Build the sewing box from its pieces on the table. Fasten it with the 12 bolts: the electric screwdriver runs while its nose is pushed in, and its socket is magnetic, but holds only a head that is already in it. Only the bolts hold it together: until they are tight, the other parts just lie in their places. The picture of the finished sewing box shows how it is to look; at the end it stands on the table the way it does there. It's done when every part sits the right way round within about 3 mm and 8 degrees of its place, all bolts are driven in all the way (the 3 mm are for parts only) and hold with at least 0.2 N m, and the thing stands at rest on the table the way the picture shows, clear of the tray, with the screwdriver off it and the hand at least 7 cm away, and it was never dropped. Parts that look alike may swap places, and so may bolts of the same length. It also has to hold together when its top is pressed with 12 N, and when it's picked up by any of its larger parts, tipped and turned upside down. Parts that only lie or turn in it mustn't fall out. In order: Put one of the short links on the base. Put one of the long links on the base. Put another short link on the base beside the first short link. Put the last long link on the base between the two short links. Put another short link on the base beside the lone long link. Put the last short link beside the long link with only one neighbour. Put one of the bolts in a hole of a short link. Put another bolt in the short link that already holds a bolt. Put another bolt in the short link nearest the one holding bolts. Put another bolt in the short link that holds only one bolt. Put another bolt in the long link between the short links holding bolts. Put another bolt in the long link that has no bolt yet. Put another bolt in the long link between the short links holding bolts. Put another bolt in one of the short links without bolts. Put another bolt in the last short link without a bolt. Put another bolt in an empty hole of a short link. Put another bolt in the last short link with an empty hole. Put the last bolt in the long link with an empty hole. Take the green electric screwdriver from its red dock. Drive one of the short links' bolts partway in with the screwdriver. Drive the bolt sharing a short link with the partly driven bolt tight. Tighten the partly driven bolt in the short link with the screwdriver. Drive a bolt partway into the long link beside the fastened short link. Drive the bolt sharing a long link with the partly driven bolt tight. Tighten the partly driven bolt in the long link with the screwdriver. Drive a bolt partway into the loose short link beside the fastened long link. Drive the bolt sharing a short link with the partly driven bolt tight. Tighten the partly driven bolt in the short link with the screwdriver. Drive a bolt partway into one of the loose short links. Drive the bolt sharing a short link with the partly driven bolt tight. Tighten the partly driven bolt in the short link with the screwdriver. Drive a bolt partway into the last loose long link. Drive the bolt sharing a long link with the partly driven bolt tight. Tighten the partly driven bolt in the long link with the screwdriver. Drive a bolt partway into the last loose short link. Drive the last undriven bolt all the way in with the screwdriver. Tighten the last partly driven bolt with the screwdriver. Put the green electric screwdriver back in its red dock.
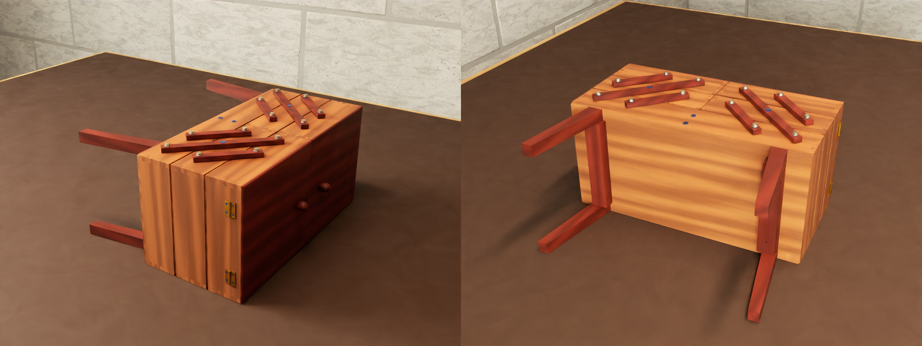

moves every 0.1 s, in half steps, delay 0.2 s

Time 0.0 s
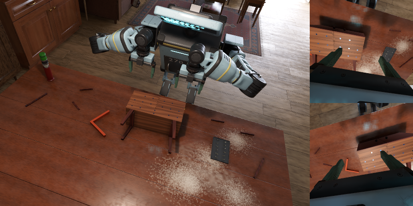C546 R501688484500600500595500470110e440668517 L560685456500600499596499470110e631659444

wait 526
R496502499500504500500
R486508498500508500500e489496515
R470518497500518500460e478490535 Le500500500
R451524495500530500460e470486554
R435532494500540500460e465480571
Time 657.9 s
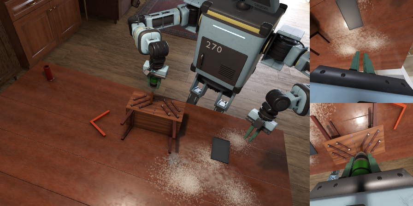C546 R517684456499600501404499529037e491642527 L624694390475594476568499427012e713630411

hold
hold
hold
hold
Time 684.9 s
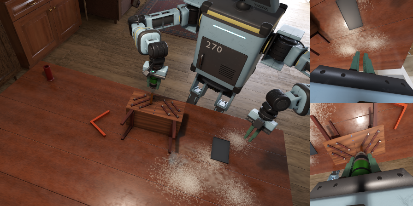C546 R516685456499600501404499529037e491642527 L624694391475594476568499427012e713630411

hold
R502498501
hold
hold
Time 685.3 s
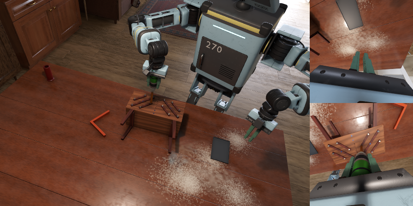C546 R516684456500600501404499529037e491641527 L624693391475594476568499427012e713630411

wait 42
R500494500
R500488500
R500484500
R501484503
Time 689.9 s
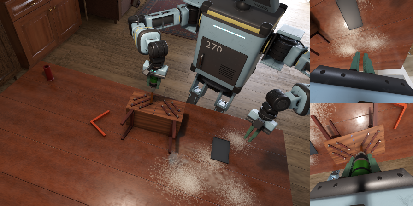C546 R516684456500600501404499529037e491641527 L624694391475594476568499427012e713630411

R506484514
R509484532
R511490550
R513498559
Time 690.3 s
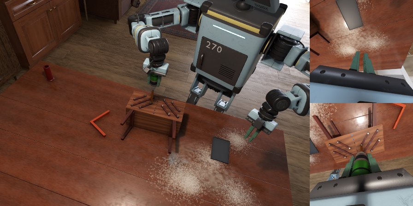C546 R517681457500600501404499529037e491640528 L624694390475594476568499427012e713630411

R511500550
R509498532
R504498514
hold
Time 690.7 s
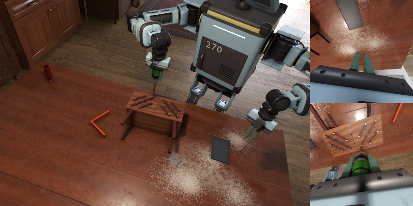C546 R519680468499600500404499529037e488640536 L624694391475594476568499427012e713630411

hold
hold
hold
hold
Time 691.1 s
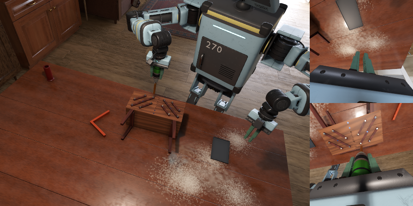C546 R520680470500600501404499529037e488641538 L624694391475594476568499427012e713630411

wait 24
R499502496
R496510486
R495512484
R497506491
R499500496
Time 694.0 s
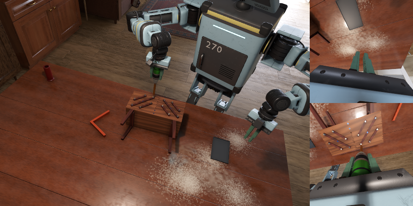C546 R519681469500600501404499529037e488641537 L624694391475594476568499427012e713630411

R500500500
R500502500
hold
R501500498
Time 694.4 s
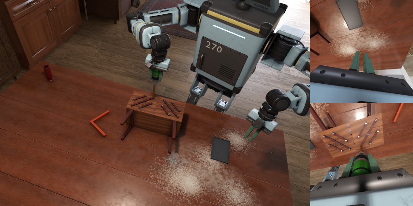C546 R519682467500600501404499529037e488642536 L624694391475594476568499427012e713630411

R500500500
R500502500
hold
R499502497501480498500
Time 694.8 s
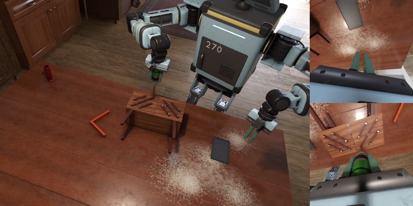C546 R519683467500600501404499529037e488642536 L624694390475594476568499427012e713630411

R495502494504450495500
R494500494504432493500
R494500492505428491500
R495500494504470493500
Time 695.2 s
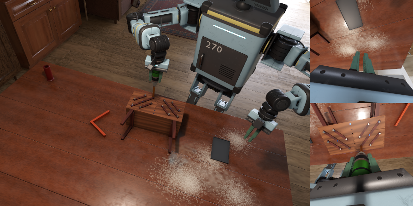C546 R519683467501600502401501511037e489642535 L624694391475594476568499427012e713630411

R497500497505534497500
R498500499505580504500
R500500500506598506500e500496500
R500500500506604506500
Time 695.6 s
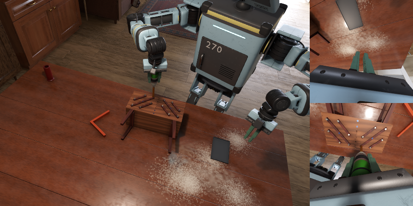C546 R517684465506600506400506494037e489642533 L624694390475594476568499427012e713630411

R500500500506606506500
R500498500505578504500
R500498500502534501500
R500498500500508500500
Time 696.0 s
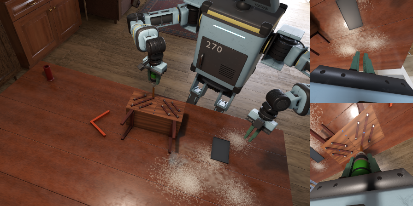C546 R517684465506600506424500565037e489642533 L624694391475594476568499427012e713630411

hold
hold
hold
hold
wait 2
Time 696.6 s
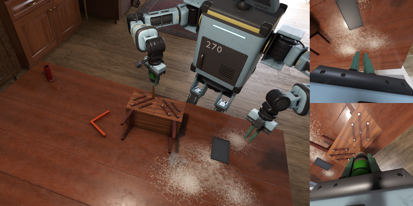C546 R517684465506600506435499576037e489642534 L624694391475594476568499427012e713630411

R503500503497494501500
R508500507494486505500
R510500509491480508500
R510500509491478508500
R507500504494478505500
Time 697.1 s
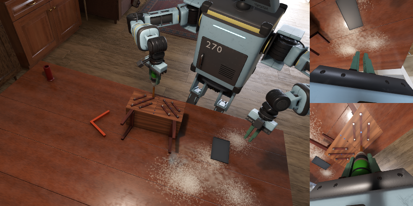C546 R518684466503600504430499571037e489642534 L624694391475594476568499427012e713630411

R503500499497478501500
R501500498500478500500
R503500499500478500500
R504500501498478499500
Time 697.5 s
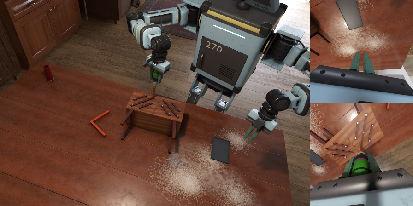C546 R519684467499600501419499559037e489642536 L624694391475594476568499427012e713630411

R499500502499478497500
R497502501501480498500
R498502499501480498500
R499500497500478500500
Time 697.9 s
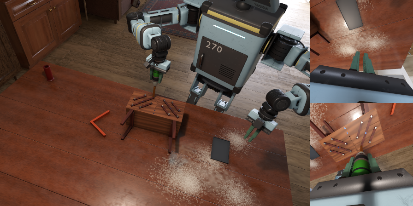C546 R519684467499600500410499544037e488642536 L624694391475594476568499427012e713630411

R501500498500478500500
R501500498500486500500
R500502500
hold
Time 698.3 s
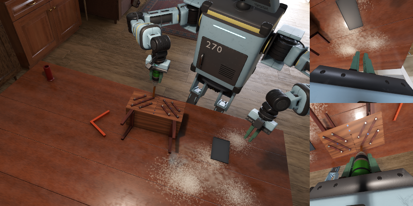C546 R519684467499600501405499530037e489642536 L624694391475594476568499427012e713630411

R500502500498500499500
hold
hold
hold
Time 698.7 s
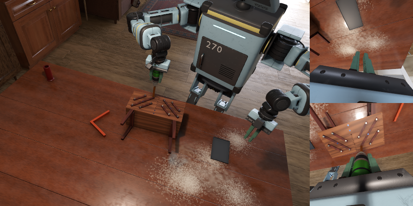C546 R519684467500600501404499529037e489642536 L624694391475594476568499427012e713630411

hold
hold
hold
hold
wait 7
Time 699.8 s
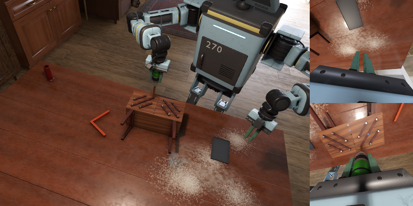C546 R519684467500600501404499529037e489642536 L624694391475594476568499427012e713630411

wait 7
R500504500
R500506500
R501508498
R501508498
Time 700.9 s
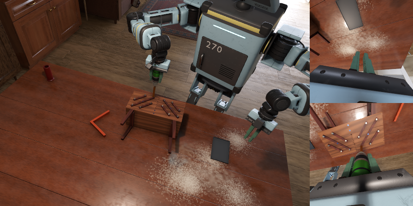C546 R519684467500600501404499529037e488642536 L624694391475594476568499427012e713630411

hold
R500506500
hold
R500506500
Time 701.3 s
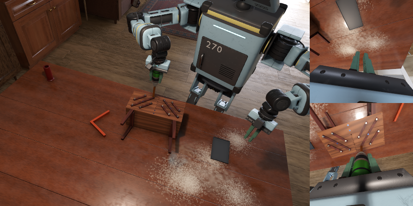C546 R519684467499600501404499529037e489642536 L624694391475594476568499427012e713630411

hold
R500506500
hold
hold
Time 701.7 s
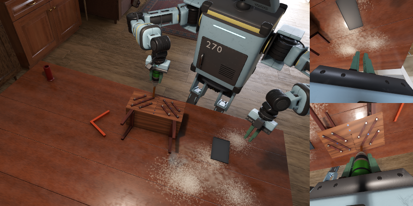C546 R519684467500600501404499529037e489642536 L624694391475594476568499427012e713630411

R500506500
hold
hold
hold
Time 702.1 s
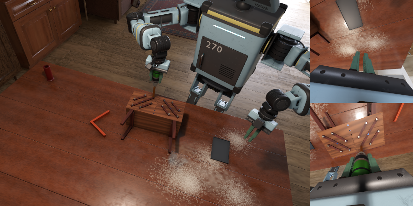C546 R519684467500600501404499529037e488642536 L624694391475594476568499427012e713630411

hold
R500504500500500500500
R500500500
R500496500
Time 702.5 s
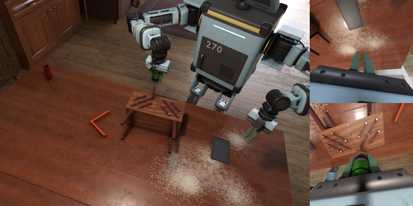C546 R519684467500600501404499529037e488642536 L624694391475594476568499427012e713630411

hold
hold
hold
hold
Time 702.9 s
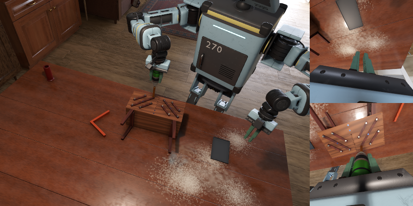C546 R519684467499600501404499529037e488642536 L624694391475594476568499427012e713630411

hold
hold
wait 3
R500498500
R500492500
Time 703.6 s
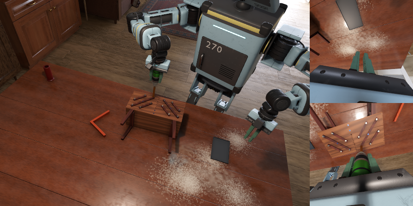C546 R519684467500600501404499529037e488642536 L624693391475594476568499427012e713630411

R500484500
R499478497
R488482492
R464486482
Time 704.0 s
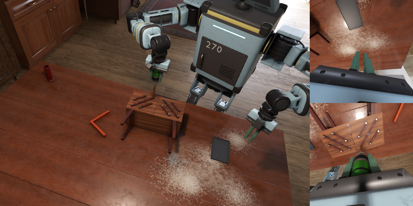C546 R519683467500600501404499529037e488641536 L624694390475594476568499427012e713630411

R442488471
R428492462
R423498459
R425500459
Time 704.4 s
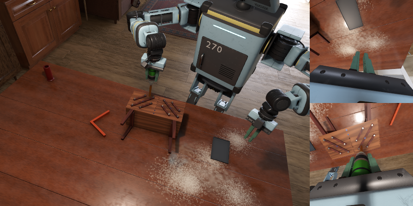C546 R512680464500600501404500529037e489640535 L624694391475594476568499427012e713630411

R433498466
R451498476
R469500486
R487498494
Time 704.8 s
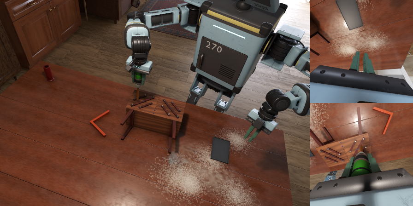C546 R496680455500600501404500529037e490638530 L624694390475594476568499427012e713630411

hold
hold
hold
R500500500
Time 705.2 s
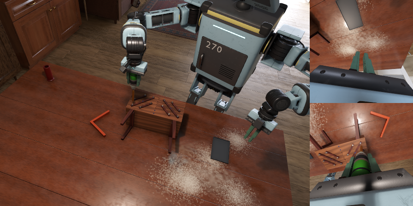C546 R492680453500600501404499529037e490638529 L624694391475594476568499427012e713630411

hold
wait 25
R501498498
R501504492
R501510484
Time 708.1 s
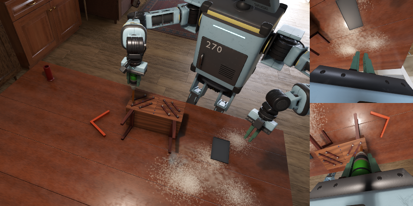C546 R492680453500600501404499529037e490638529 L624694391475594476568499427012e713630411

R499510485
R499506491
R499504496
hold
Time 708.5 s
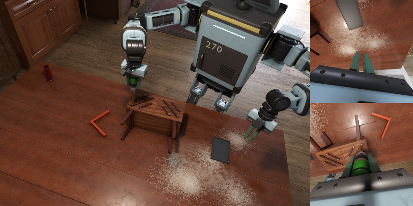C546 R492682451500600501404499529037e491638526 L624694390475594476568499427012e713630411

R500500500
R500500500
R500502500
hold
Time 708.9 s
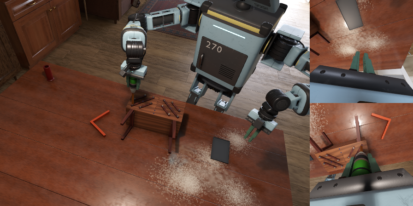C546 R492682450500600501404499529037e492639526 L624694391475594476568499427012e713630411

R501502503
R501500503500496500500
R508500501500472506500
R515502500501444515500
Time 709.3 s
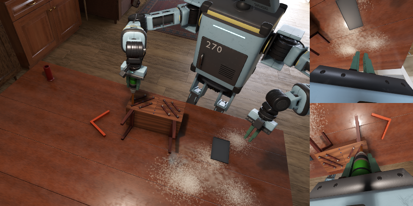C546 R492683450500600501404499529037e492639526 L624694390475594476568499427012e713630411

R518502502505430518500
R518502502507434519500e498486499
R512502502500488513500
R506500502492552506500
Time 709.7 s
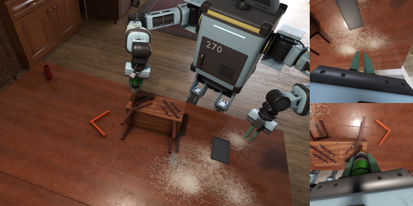C546 R494683450490600500401490494037e491638526 L624694391475594476568499427012e713630411

R502500501487588502500
R502500501485600500500
R501500503486604498500
R501498503486600498500
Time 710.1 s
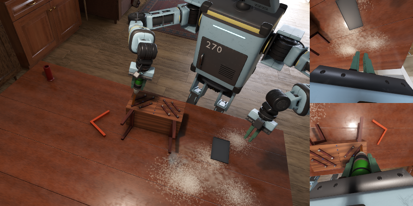C546 R496684450484599499403484517037e491638526 L624694391475594476568499427012e713630411

R502500501490566499500
R502500501498526499500
hold
hold
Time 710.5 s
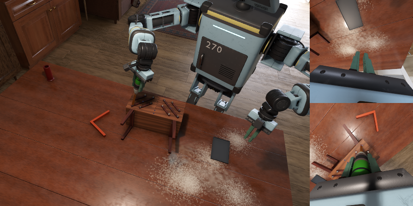C546 R497684451484599498435491575037e491640526 L624694390475594476568499427012e713630411

hold
hold
hold
hold
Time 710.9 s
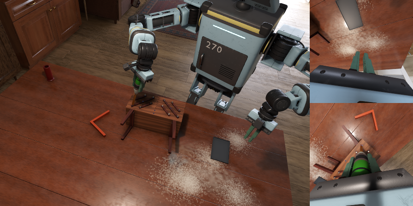C546 R497684451484599499436490577037e492640526 L624694390475594476568499427012e713630411

R499498502
R495500503502494494500
R489500503503486490500
R485500501504482487500
R483500501504482487500
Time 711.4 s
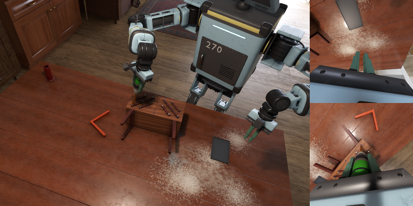C546 R496684451485599499435491575037e491640526 L624694390475594476568499427012e713630411

R481500500504482487500
R481502500504480489500
R485502500502480492500
R494502500503482499500
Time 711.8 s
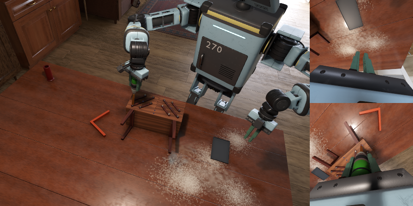C546 R493683451496600499424498565037e491640527 L624694391475594476568499427012e713630411

R500502500502482501500
R502502501501480503500
R501502503501480503500
R498502506502482501500
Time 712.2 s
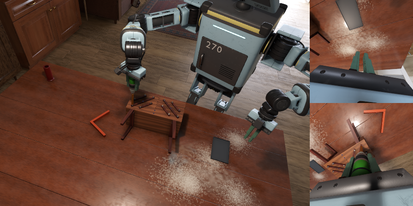C546 R491683450500600500416500554037e491640526 L624694391475594476568499427012e713630411

R497502503502482501500
R497502501502480501500
R500502500502480501500
R503502499502482501500
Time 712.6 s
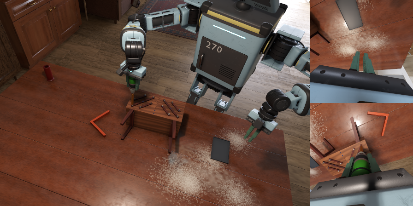C546 R491683451500600500409500541037e491640527 L624694391475594476568499427012e713630411

R503502499502486501500
R500502500502494501500
hold
R499502502
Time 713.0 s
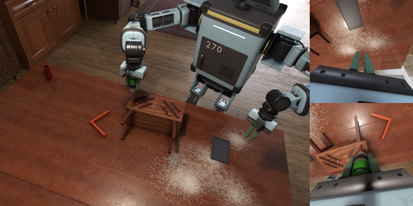C546 R491683450500600500404500529037e491640526 L624694391475594476568499427012e713630411

hold
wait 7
R501502503
R501502504
hold
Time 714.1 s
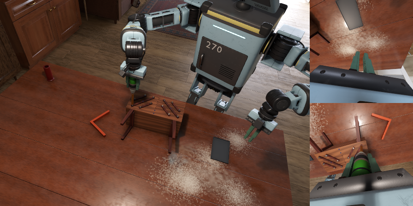C546 R491683450500600500404500529037e491640527 L624694391475594476568499427012e713630411

R496502505
hold
R497502501
hold
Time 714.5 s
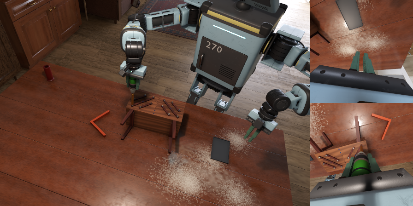C546 R491683451500600499404500529037e491640527 L624694390475594476568499427012e713630411

R502502501
R501502503
R501502504
R499502504
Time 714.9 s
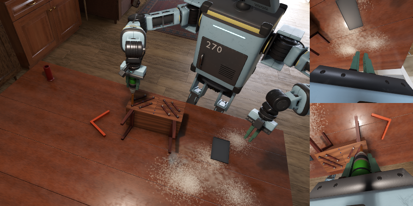C546 R491683451500600500404500529037e491640527 L624694390475594476568499427012e713630411

R497504503
R497504501
hold
hold
